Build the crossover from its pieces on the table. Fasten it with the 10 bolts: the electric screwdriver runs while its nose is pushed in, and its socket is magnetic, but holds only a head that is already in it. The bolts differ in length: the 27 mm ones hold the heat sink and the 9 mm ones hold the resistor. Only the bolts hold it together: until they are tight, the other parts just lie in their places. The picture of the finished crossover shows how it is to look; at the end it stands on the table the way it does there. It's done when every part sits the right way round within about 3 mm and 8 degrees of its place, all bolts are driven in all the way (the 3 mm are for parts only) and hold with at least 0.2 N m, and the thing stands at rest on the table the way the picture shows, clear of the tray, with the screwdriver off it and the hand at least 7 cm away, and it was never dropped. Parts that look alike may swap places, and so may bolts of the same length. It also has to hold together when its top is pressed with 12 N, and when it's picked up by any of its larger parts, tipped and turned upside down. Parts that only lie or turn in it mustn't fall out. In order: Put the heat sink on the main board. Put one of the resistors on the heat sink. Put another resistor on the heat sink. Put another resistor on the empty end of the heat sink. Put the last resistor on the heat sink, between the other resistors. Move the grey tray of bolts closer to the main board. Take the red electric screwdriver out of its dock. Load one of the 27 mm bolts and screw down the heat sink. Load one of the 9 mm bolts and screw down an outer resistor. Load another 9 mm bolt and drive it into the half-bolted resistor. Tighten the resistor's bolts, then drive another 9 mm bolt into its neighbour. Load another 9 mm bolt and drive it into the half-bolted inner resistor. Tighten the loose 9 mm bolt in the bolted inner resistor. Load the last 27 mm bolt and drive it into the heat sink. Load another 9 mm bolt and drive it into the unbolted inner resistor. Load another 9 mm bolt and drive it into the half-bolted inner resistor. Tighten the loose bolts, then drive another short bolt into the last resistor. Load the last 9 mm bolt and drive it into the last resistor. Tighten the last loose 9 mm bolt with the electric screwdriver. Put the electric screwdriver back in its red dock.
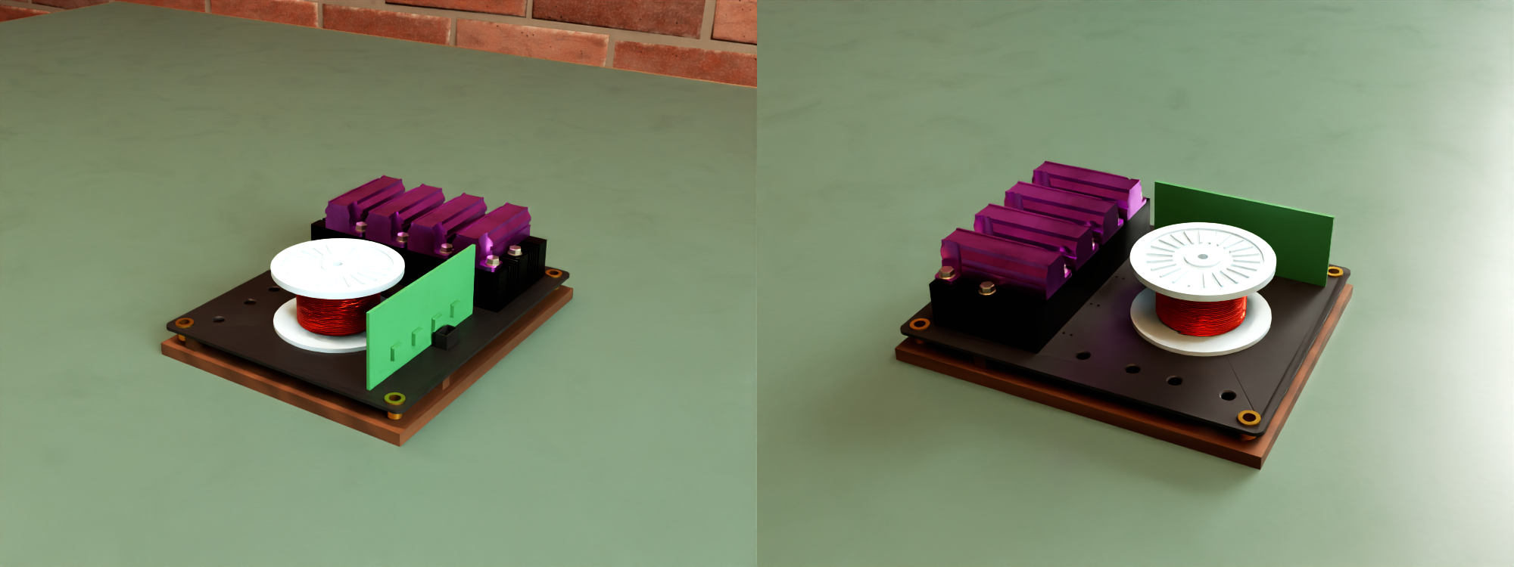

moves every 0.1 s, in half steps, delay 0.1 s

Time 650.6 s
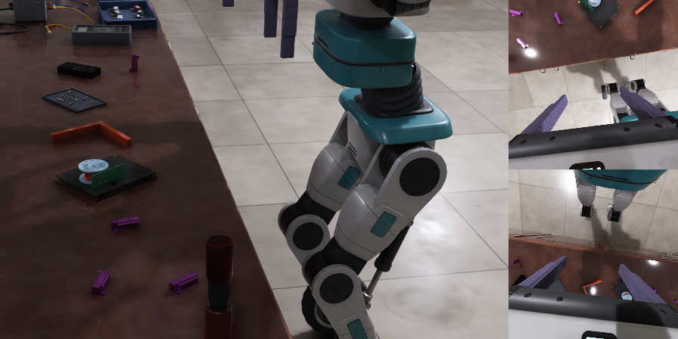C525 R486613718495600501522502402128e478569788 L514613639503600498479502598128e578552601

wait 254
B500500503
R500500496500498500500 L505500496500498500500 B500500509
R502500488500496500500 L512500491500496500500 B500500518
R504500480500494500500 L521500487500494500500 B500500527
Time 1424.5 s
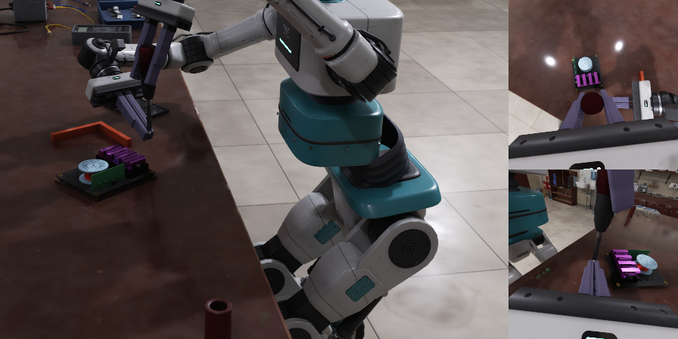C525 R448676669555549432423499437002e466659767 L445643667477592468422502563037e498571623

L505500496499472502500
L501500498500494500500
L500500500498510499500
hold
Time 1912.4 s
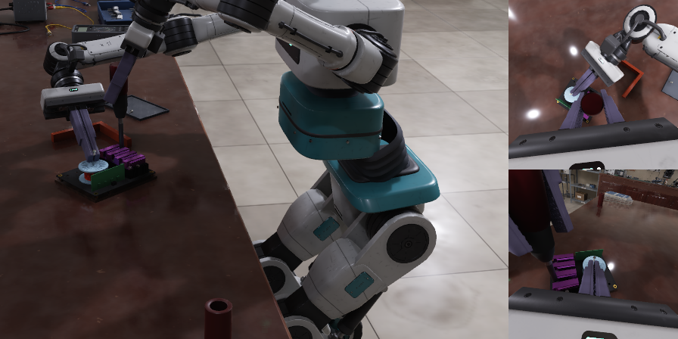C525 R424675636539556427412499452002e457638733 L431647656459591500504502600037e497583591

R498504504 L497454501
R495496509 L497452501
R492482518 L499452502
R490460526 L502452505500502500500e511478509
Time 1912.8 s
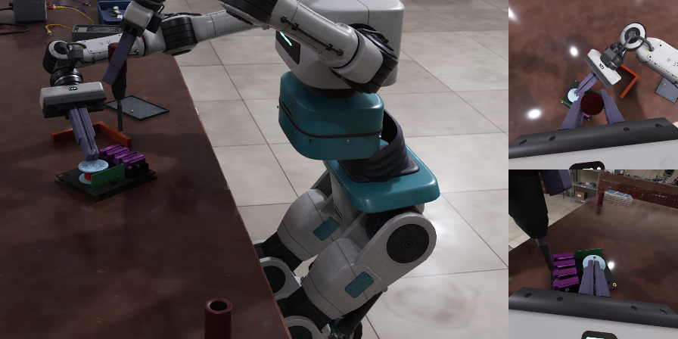C525 R423675637539557428412500453002e457638733 L430637656459591500504502600037e499580592

R500452541495496497500 L509458512500508500500
R524452556487488491500e496502557 L521468523500520500500
R548472565480484487500 L529480530500528500500
R566498563478482486500 L535490533498530499500
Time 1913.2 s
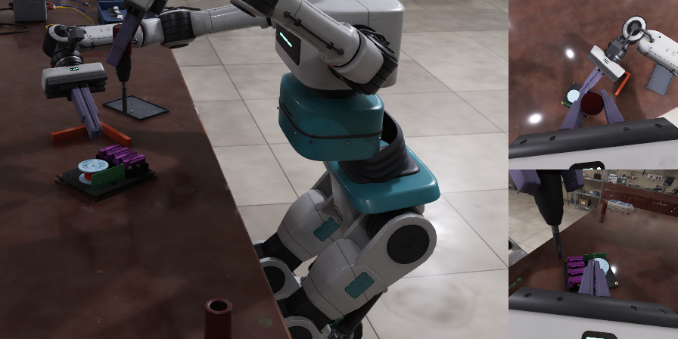C525 R427665649546549426415500447002e456639747 L434629661460591506518502598037e501577592

R574522561478484486500 L535496535501530498500
R575536559480486487500 L535502535501530498500
R566538555485488490500 L532508533500528500500
R553536545490490492500 L529518530502526501500e496506491
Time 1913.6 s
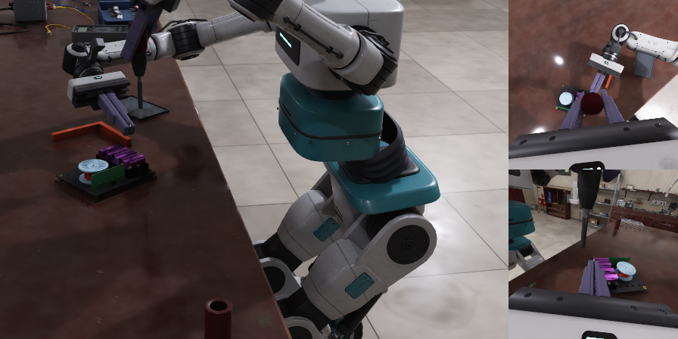C525 R442671662557534425421499439002e462651762 L442629668462592514539502592037e501578591

R536530534493494496500 L521526521502520501500
R522522521 L509528509500510500500
R511512513 L501524503
R504504505 L500514500
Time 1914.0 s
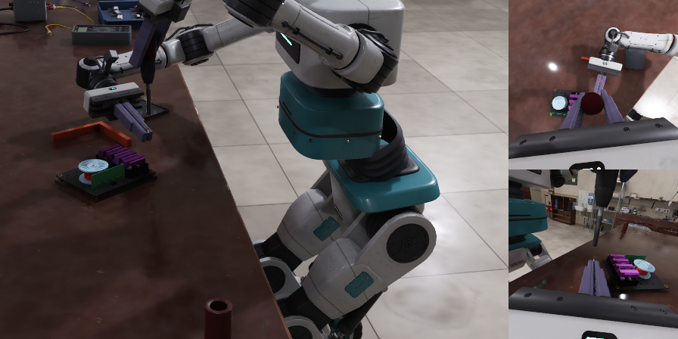C525 R448675668560530426422498437002e466655768 L444635671464591518548502588037e500580589

L500506500
hold
hold
hold
hold
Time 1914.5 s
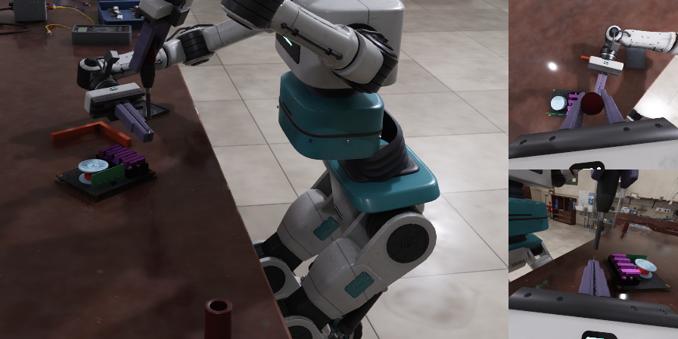C525 R448675668560530426422498437002e466655768 L444636671464591518548502588037e499581589

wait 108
L501500498
L501506498
L502514496
L502520496500502500500
L503520499
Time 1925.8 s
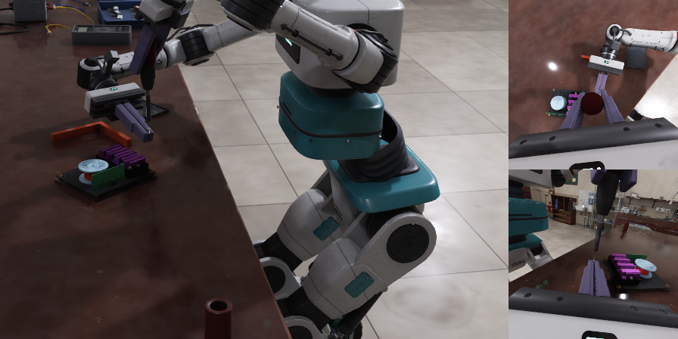C525 R448675668560530426422498437002e466655768 L444638671464591518548502588037e499581589

L500514500
hold
L498500499
L498500499
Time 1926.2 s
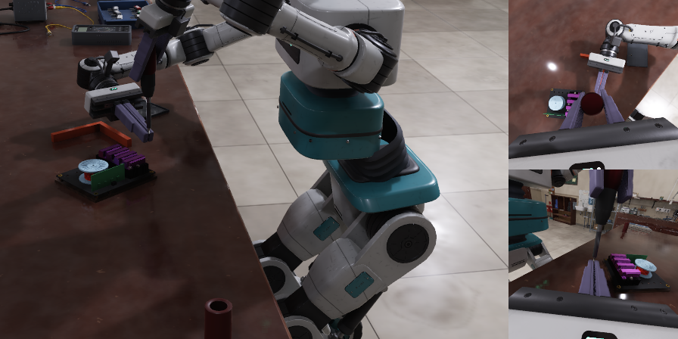C525 R448675668560530426422498437002e466655768 L444641670464591518548502588037e499583588

L501500498
L503500499500498500500
L504500500
L504500502500496500500
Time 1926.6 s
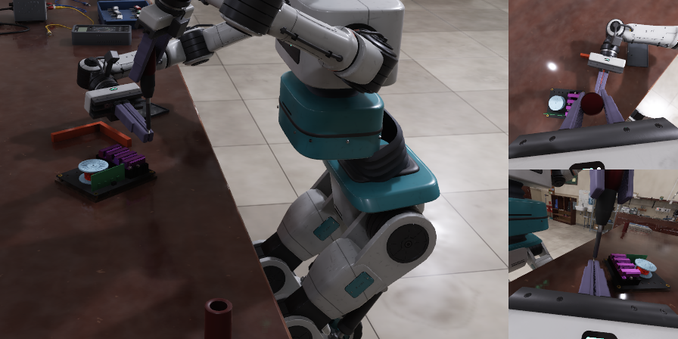C525 R448676668560531426422498437002e466655768 L444641670464591518548502588037e499583588

L501500503500492500500
R500498500498500499500 L498500504500488500500
L496500500501484498500
L496500495503478499500
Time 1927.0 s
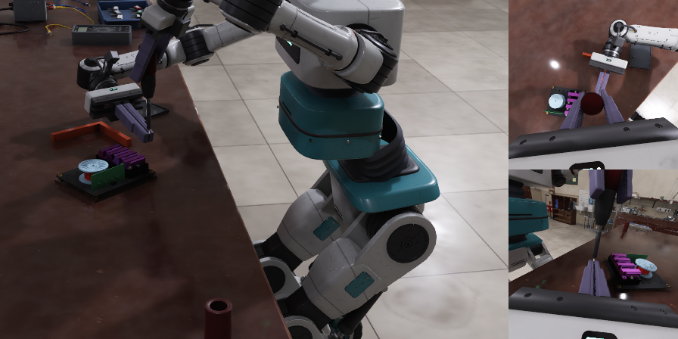C525 R448676668560530426422498437002e466655768 L444642671462591515543502590037e499582590

L498500492502472501500
L499500493500468500500e505476521
R500498500 L501500494500466500500
L502500496499464502500
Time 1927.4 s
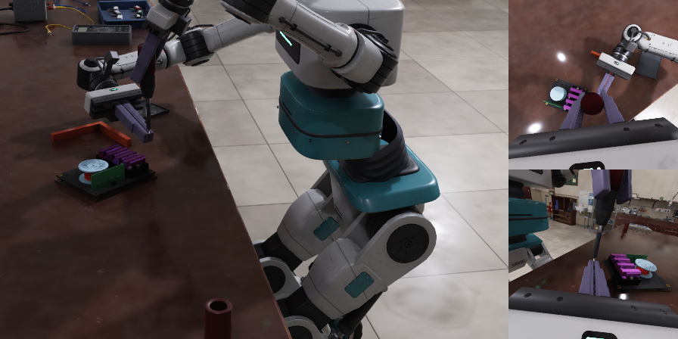C525 R448676668560530426422498437002e466655767 L444642670461592508523501597037e499578593

L502500496499462502500
L499500497500462500500
L498502495501462498500
L499502493503462499500
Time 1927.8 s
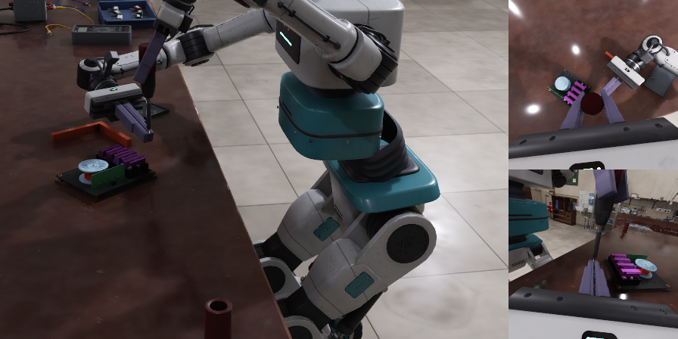C525 R448676668560530426423498437002e466655767 L444642669459591496495502600037e498574601

L502500492502464501500
L502500492500464500500
L504500493500462500500
L505500496500462500500e500486537
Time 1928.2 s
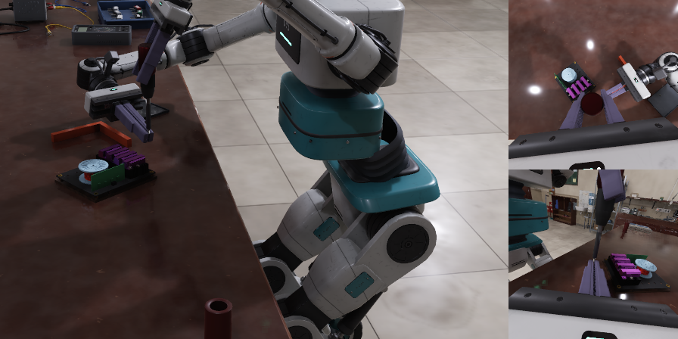C525 R448676668560530426422498437002e466655767 L444642668462591485466501594037e497572607

L505500496500462500500
L504500497500462500500
L503502495500464500500
L503502495500464500500
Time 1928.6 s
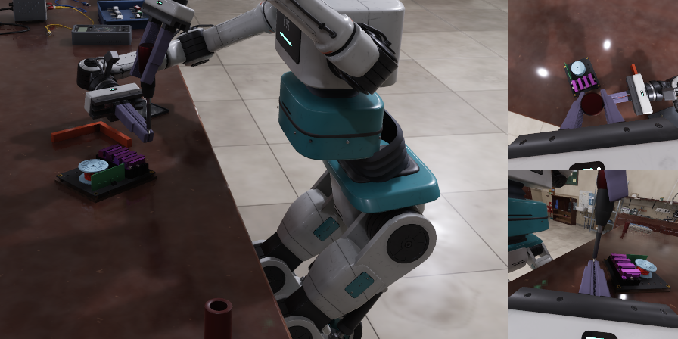C525 R448676668560530426423498437002e466655767 L444642667469591473437501578037e496570617

L506500494500462500500
L505498496500462500500
L506498497500464500500
L504500497500472500500
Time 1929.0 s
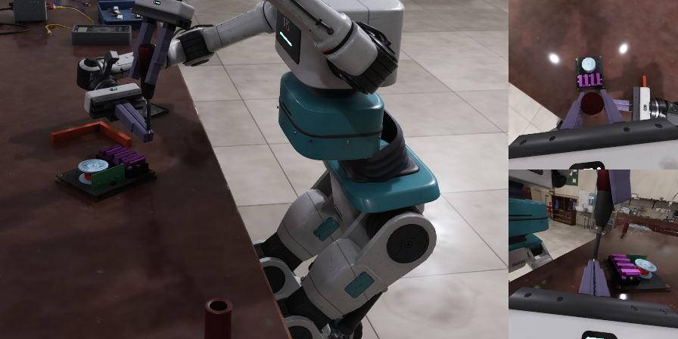C525 R448675668560530426422498437002e466655767 L445642666477591467419502559037e495570622

L500500500500494500500
L500498500500510500500
L500498500
hold
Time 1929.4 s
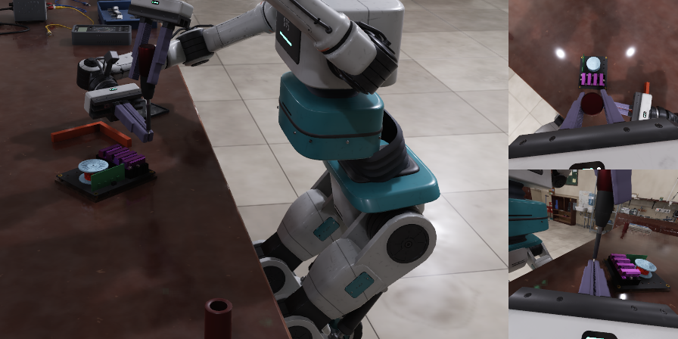C525 R448675668560530426422498437002e466655767 L445642666480591465415501553037e495570623

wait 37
R500500500500500500514
R500500500500500500508
hold
hold
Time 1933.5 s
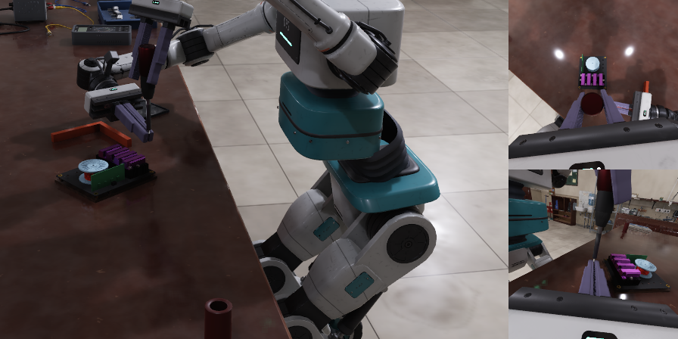C525 R448675668560530426422498437002e466655767 L445642666480591465415502553037e495570623

hold
hold
hold
hold
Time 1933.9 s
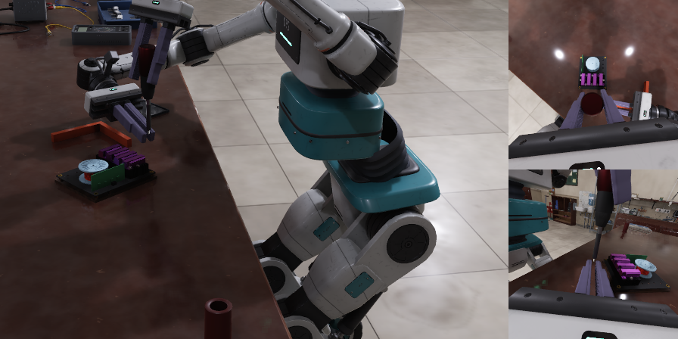C525 R448675668560530426422498437010e466655767 L445642666480591465415502553037e495570623

hold
hold
hold
hold
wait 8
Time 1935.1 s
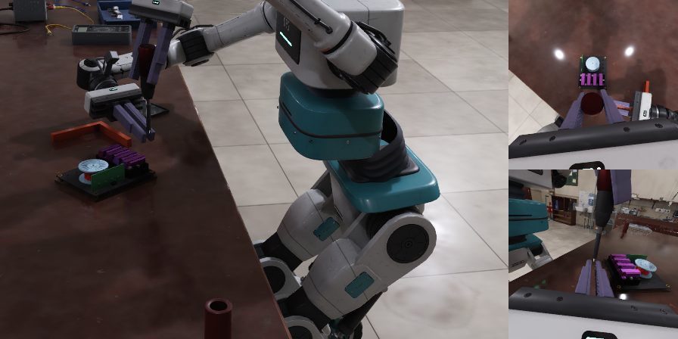C525 R448675668560530426422498437010e466655767 L445642666480591465415502553037e495570623

hold
hold
hold
hold
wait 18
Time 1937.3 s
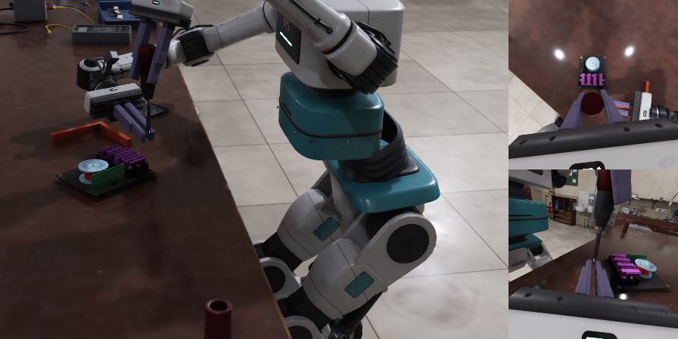C525 R448675668560530426422498437010e466655767 L445642666480591465415502553037e495570623

hold
hold
hold
hold
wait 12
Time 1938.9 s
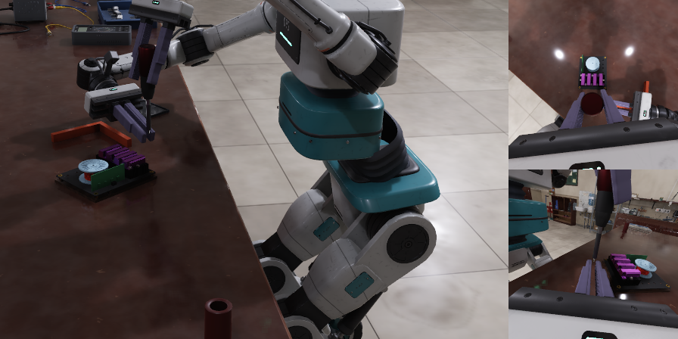C525 R448675668560530426422498437010e466655767 L445642666480591465415502553037e495570623

hold
hold
hold
hold
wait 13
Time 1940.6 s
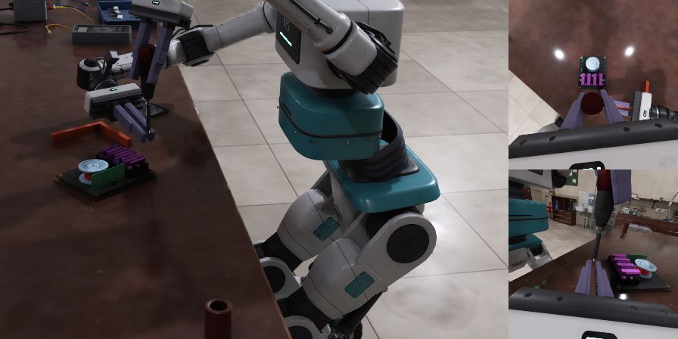C525 R448675668560530426422498437010e466655767 L445642666480591465415502553037e495570623

hold
hold
hold
hold
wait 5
